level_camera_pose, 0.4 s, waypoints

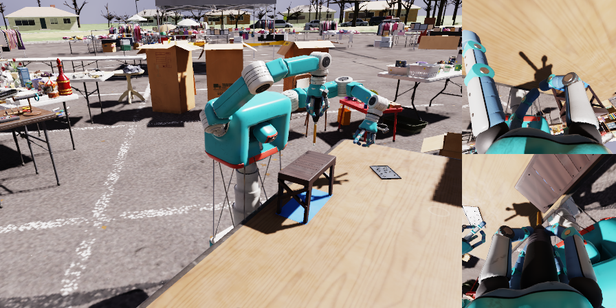R 351 360 1315, 2 100 3, -76 0 65, 27, tips 0 -20 122, 20 0 123, 0 20 123, -20 0 122. L 615 564 1447, -34 92 -20, 69 10 -71, 5, tips 0 10 111, 95 0 110, 0 -8 111, -93 0 112. Base. Camera 722, -1 38 93, 100 2 0
R588590579502600503424500565027t500500500i500500500m500500500r500500500 L654641612466592480569510429005t500500500i500500500m500500500r500500500 B500500500

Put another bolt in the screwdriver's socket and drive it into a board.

R584594579499600499419500558013t501524486i466496477m506469479r526496484 L669656617483599501571513430011t500502500i501500499m500496500r496500496
